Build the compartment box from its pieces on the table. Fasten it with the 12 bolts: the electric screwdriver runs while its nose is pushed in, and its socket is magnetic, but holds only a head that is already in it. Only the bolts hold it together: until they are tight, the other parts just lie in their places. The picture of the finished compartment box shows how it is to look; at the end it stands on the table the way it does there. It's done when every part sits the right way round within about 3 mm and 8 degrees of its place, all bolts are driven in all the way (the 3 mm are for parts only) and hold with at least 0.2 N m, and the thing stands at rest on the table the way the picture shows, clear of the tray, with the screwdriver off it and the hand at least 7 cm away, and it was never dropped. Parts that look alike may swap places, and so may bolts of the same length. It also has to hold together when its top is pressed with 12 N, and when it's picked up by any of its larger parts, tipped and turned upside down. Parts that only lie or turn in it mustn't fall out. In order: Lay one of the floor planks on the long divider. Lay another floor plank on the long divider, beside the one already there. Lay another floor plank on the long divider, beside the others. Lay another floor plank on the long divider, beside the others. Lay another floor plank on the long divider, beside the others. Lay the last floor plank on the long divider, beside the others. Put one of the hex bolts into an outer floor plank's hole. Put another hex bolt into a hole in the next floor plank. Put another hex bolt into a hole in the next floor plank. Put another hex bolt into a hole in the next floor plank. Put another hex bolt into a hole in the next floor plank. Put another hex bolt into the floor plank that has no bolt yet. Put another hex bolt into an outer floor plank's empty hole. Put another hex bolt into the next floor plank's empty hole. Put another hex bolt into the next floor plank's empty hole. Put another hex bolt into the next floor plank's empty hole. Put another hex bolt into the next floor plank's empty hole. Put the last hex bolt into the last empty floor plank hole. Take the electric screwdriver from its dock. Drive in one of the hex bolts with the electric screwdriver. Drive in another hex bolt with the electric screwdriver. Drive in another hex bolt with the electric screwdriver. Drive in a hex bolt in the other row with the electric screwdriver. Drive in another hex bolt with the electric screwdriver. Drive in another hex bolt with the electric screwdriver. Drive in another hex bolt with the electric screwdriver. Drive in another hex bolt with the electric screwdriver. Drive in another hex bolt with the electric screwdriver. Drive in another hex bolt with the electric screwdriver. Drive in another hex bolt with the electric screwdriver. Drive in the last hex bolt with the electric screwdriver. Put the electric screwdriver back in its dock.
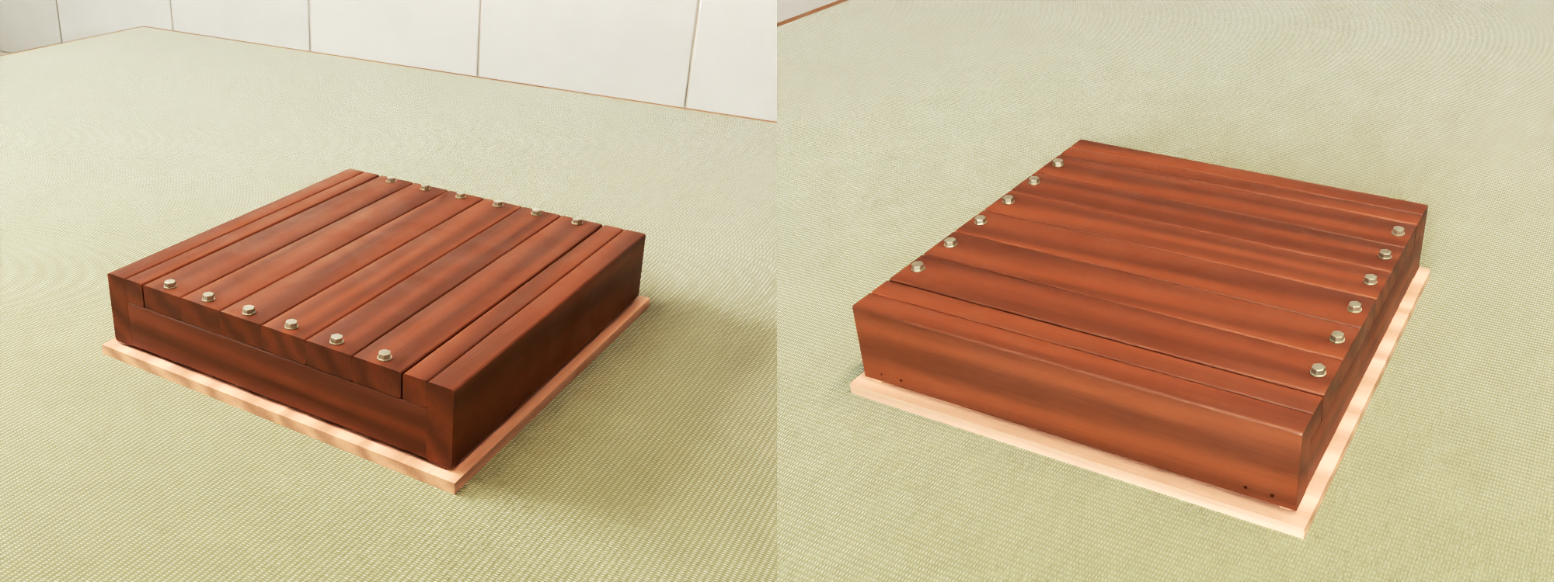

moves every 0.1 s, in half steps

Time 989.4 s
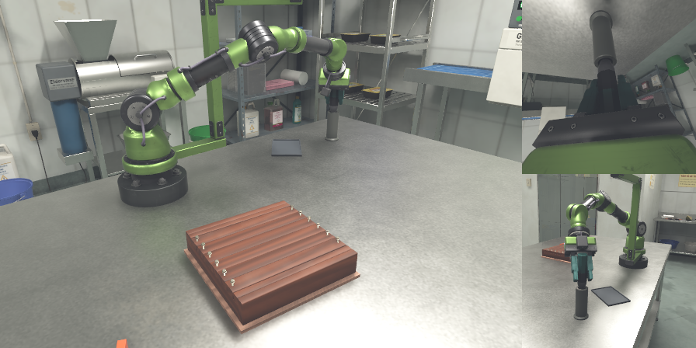C524 R562575567516580558404500527033e498520479

R500446502e496492501
R500436502
R502430500
R500428500
R499434494
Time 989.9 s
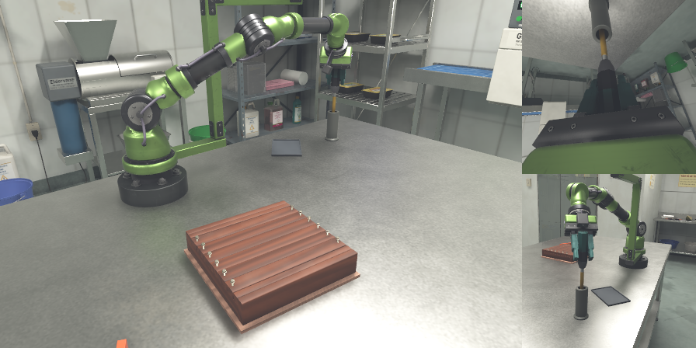C524 R562558567516580558404500527033e496517481

R497440488500504500500
R496452474500508500500
R493466450500512500500
R489482429500518500500
R483496411500522500500
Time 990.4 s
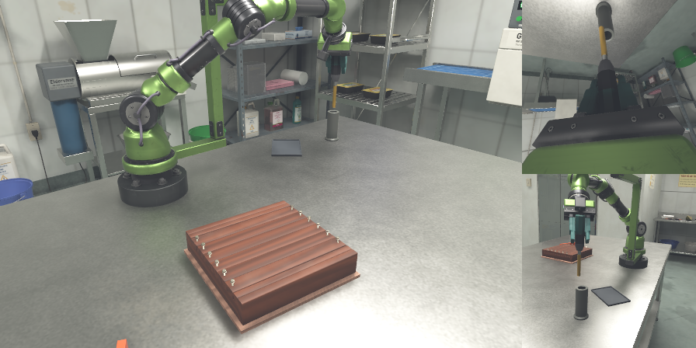C524 R560549555523580556407500538033e491506473

R481506400500526502500
R480508396500526502500
R482508395498526500500
R482508395498526500500
R482508395500526500500
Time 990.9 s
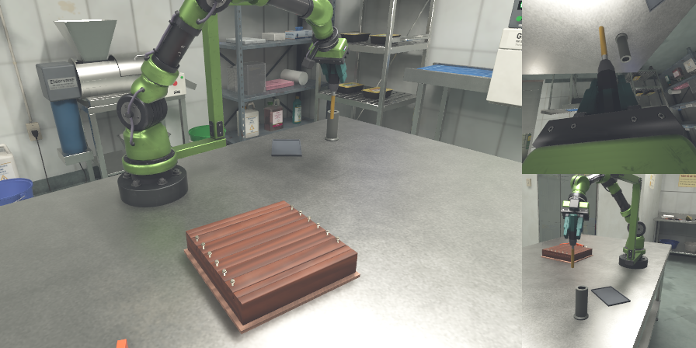C524 R555551527536580549419500559033e475492455

R482506395500528500500
R482506395499528502500
R482506395499526502500
R481508393500526500500
R481508393500526500500
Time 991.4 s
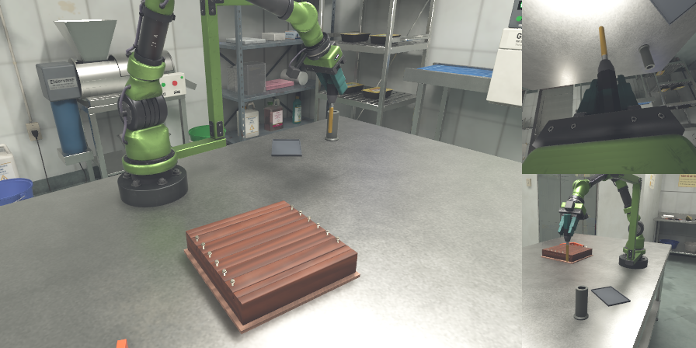C524 R550553499547580538436500577033e457484448

R479508394500526500500
R480508396500528500500
R482508395498528500500
R482508395499526502500
R481508393500526500500
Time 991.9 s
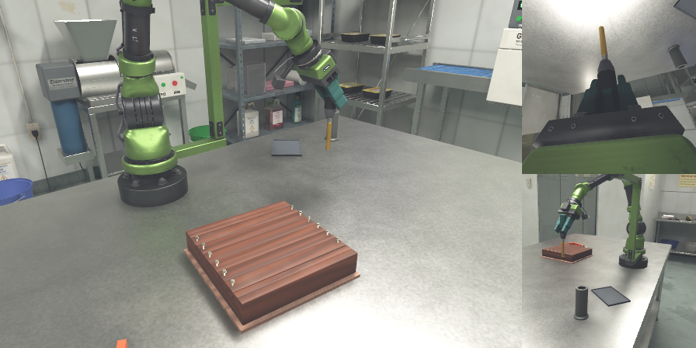C524 R545556471554580526457500590033e443480448

R479508394500526500500
R477508394500528500500
R479506394500528500500
R479508394500528500500
R481506393498526500500
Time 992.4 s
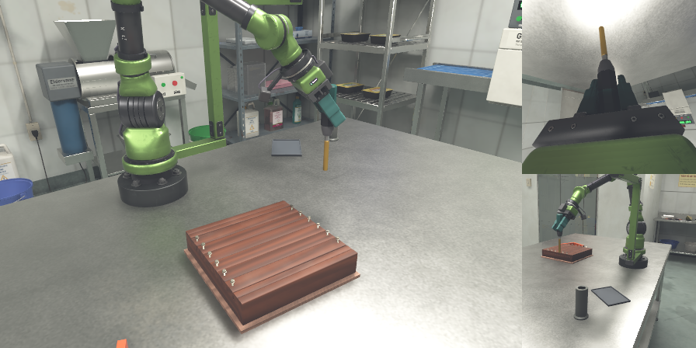C524 R540558443560579511481500598033e436479448

R479506394498526500500
R479506394500528500500
R479508392500528500500
R479508392500528500500
R478506396500526500500
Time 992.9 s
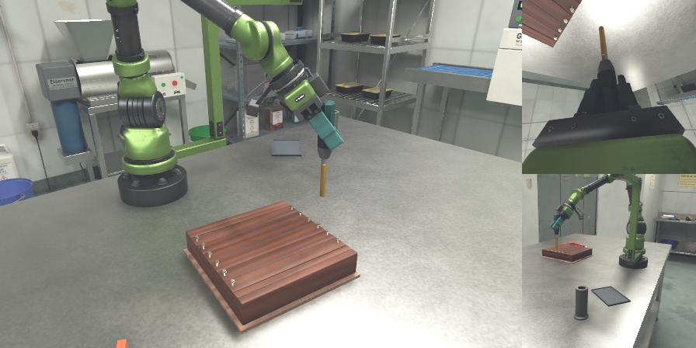C524 R534560414560580496506500600033e435480444

R478506407500524500500
R482504422498520500500
R487502445498514500500
R492500467500508500500
R495500487500504500500
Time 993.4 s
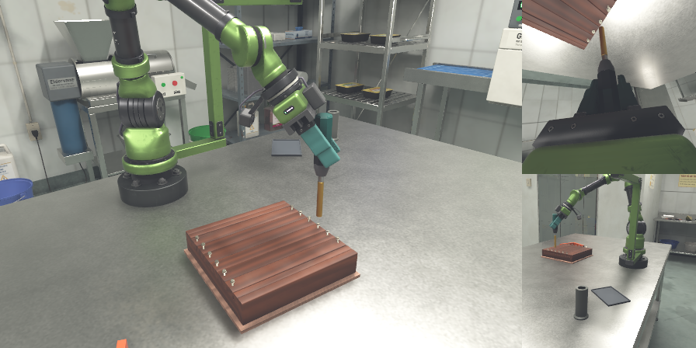C524 R530561399559580488519500598033e435482439

hold
R500498500
hold
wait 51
R500502500
R500504502
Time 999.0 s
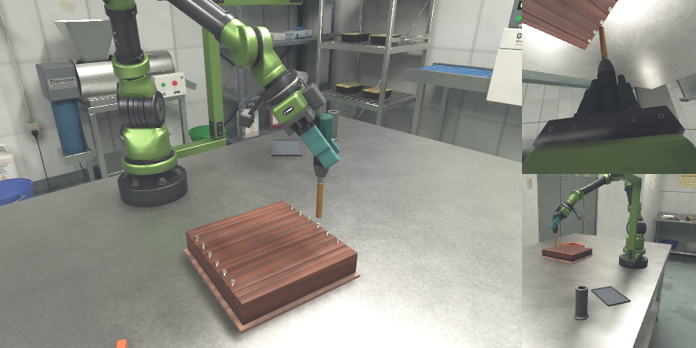C524 R530562398559580488520501598033e435481439

R500506502
R499508502
R499510502
R499508502
R500506500
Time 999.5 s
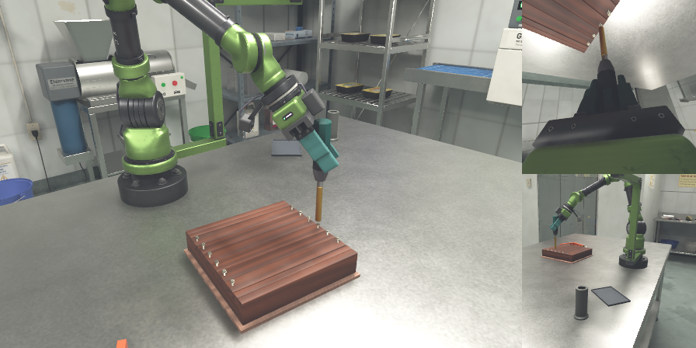C524 R530564399559580488520501598033e435482438

R500502500
hold
hold
R500500500
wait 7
R500502500
R500504500
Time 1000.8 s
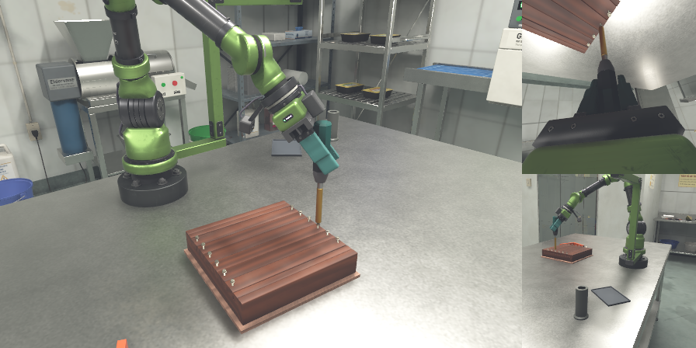C524 R530565399559580488520501598033e435482438

R500506500
R500506500
R498506500
R498504500
R500504500
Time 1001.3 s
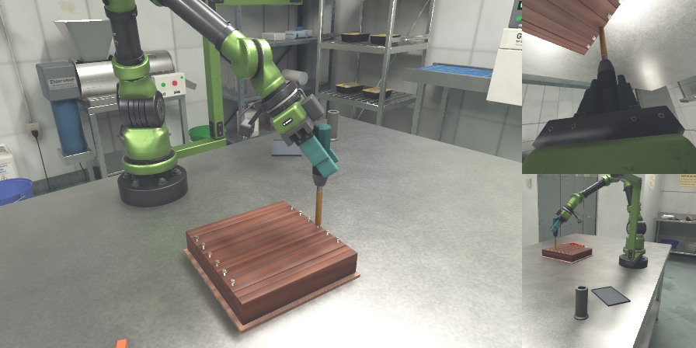C524 R530566399559580488520500598033e436482437

hold
R500506500
hold
hold
hold
hold
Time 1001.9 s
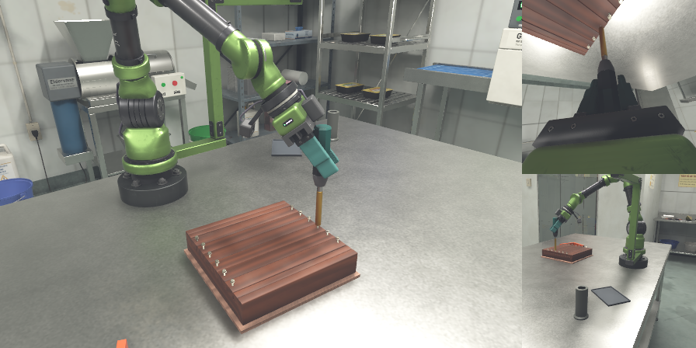C524 R530566399559580488520501598033e436482437

R500506500
hold
hold
hold
hold
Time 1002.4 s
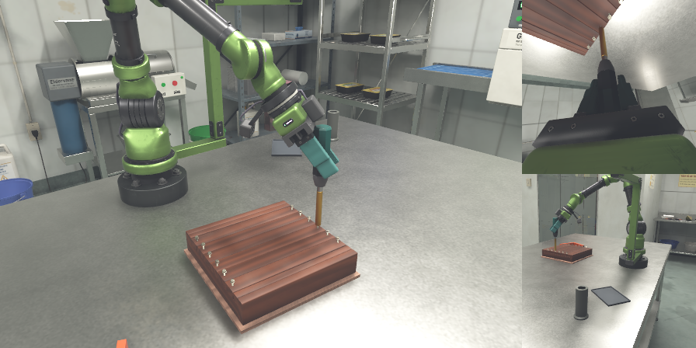C524 R530566399559580488520501598033e436482437

hold
hold
R498508500
hold
hold
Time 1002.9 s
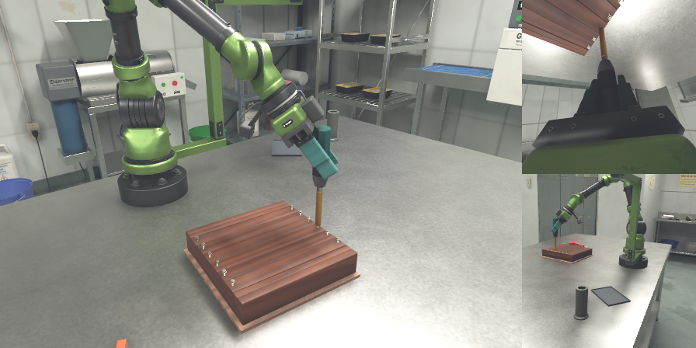C524 R530567399559580488520501598033e436482437

R498508500
hold
R498510500
hold
hold
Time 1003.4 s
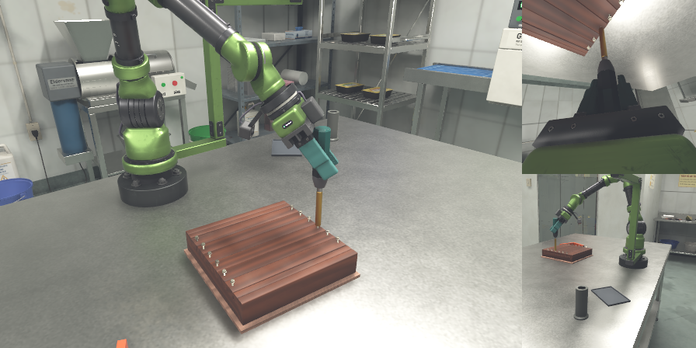C524 R530567399559579488520501598033e436483436

hold
hold
R500508500
hold
hold
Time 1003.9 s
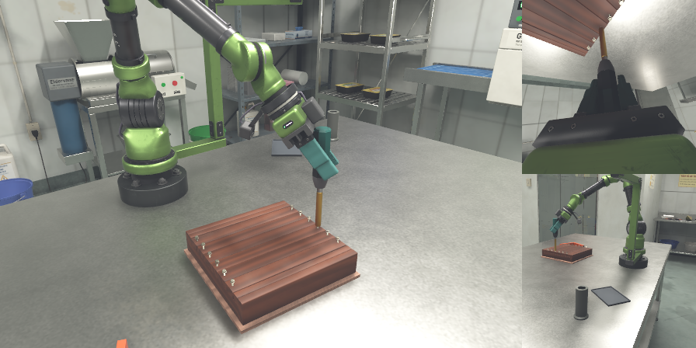C524 R530567399559580488520501598033e436483436

hold
R498508500
hold
R496508501
R496510501
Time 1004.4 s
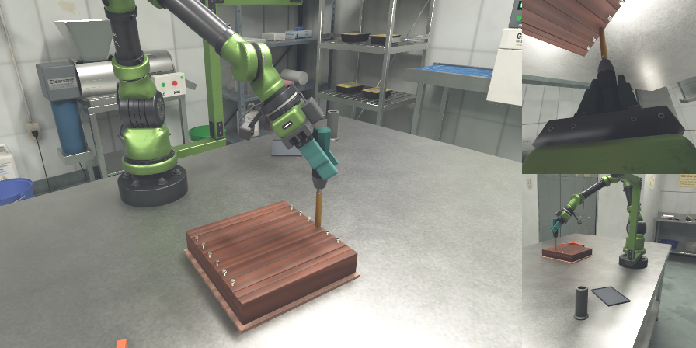C524 R530567399560579487520501598033e436483436

hold
hold
hold
R498510500
hold
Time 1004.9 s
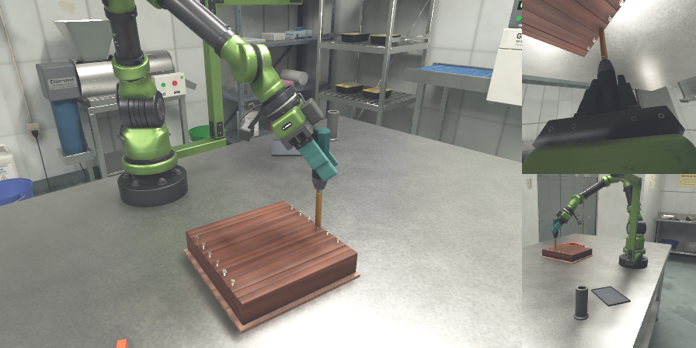C524 R530568399560579487520501598033e436483436

R498510500
hold
R498510499
hold
R498510500
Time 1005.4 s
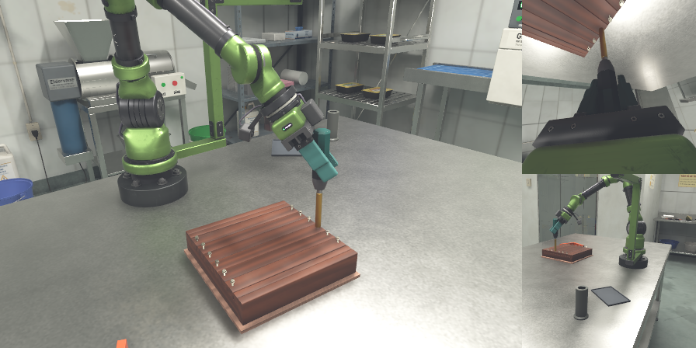C524 R530568399560579488520500598033e436483436

hold
R498510500
hold
hold
hold
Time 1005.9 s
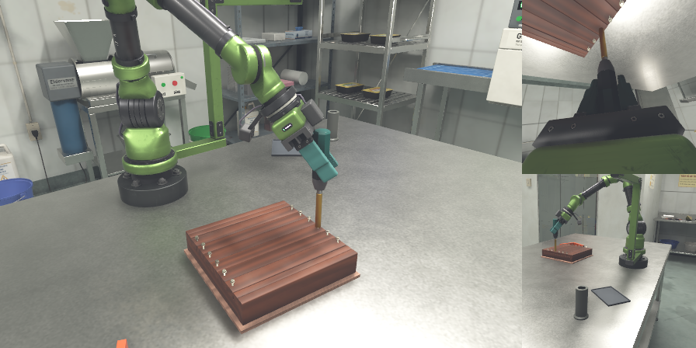C524 R530568399560579488520501598033e436483436

hold
R498510500
hold
hold
hold
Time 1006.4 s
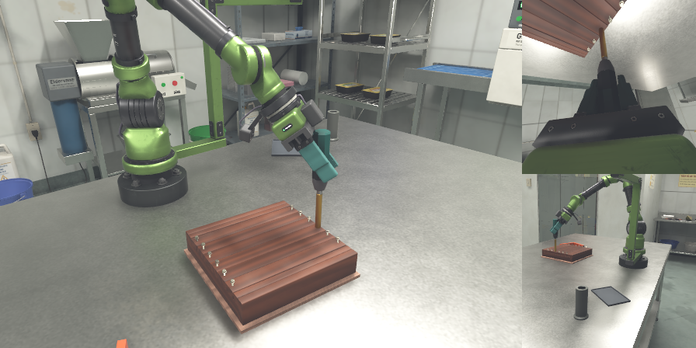C524 R530568399560579488520501598033e436483436

hold
hold
R498510500
hold
hold
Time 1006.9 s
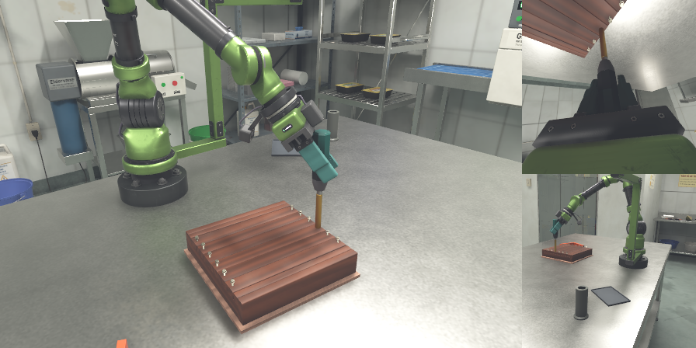C524 R530568399560579488520501598033e436483436

hold
hold
hold
hold
R496510499
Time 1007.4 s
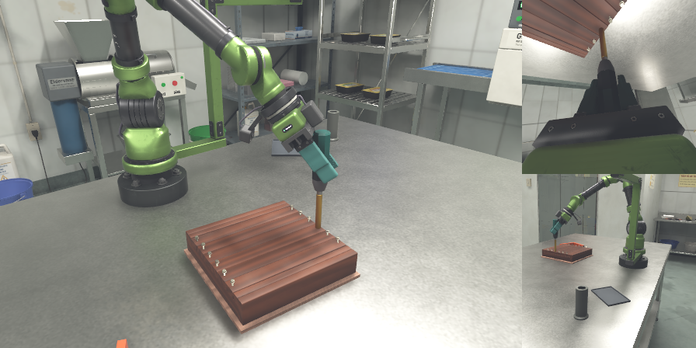C524 R530569399560579488519501598033e436483435

hold
hold
R500504500
R501498498
R501494498
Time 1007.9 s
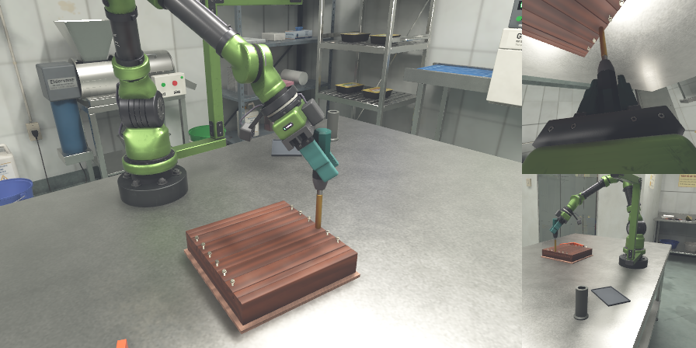C524 R530568399559580488520500598033e436483436

R500494500
R500490500
R500488500
R502492500
R502498500
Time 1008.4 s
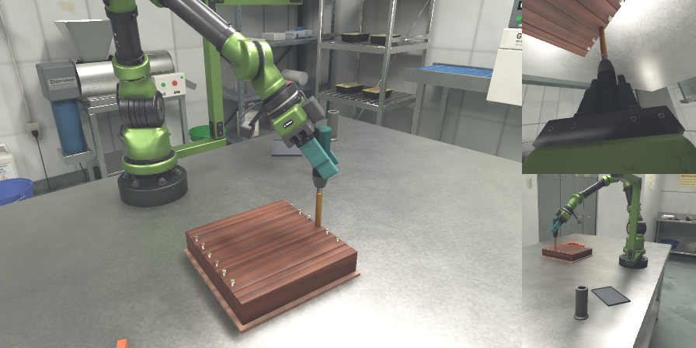C524 R530567399559580488520501598033e436482437

hold
hold
R498502500
hold
R498500500
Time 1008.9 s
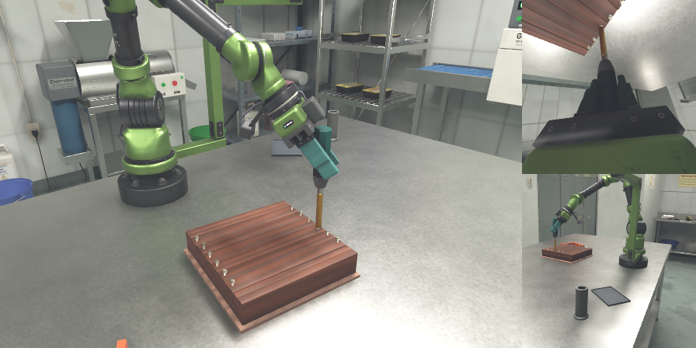C524 R530567399559580487520501598033e436483436

R500498500
hold
R500498500
hold
R500496500
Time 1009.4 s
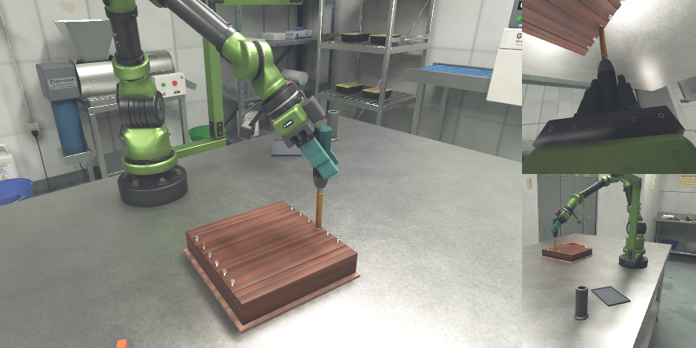C524 R530567399559580488520501598033e436483436

hold
hold
hold
hold
hold
hold
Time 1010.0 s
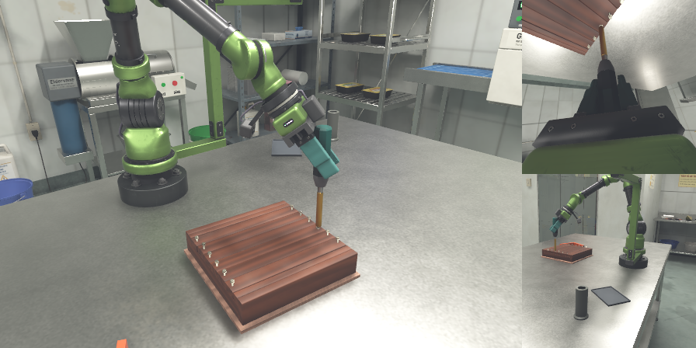C524 R531566399559580488520501598033e436482437

Re518494523
hold
R500496500500500500500
hold
hold
hold
